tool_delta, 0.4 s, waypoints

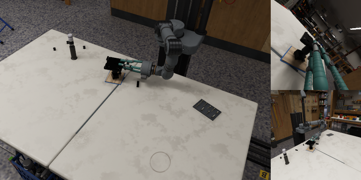R -51 974 1209, -97 -1 23, 1 -100 0, 35. Base. Camera 1098, 3 71 71, 100 -4 0

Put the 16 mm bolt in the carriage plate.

R501503464500500500500 B500500500
